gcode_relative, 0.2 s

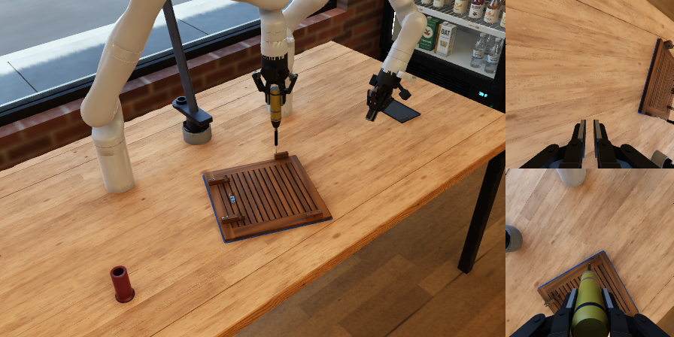R 294 114 1002, 0 1 -100, 80 60 1, 33. L 395 449 855, 1 -51 -86, -3 -86 51, 11. Camera 1337 -752 1770, -64 47 -61, 62 79 -4

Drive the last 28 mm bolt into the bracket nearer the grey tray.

T1 G91 G1 X0.0 Y0.0 Z0.0 A0.0 B0.0 C0.0 S23.0
T2 G91 G1 X0.2 Y14.5 Z-1.9 A2.5 B3.5 C6.4 S10.9
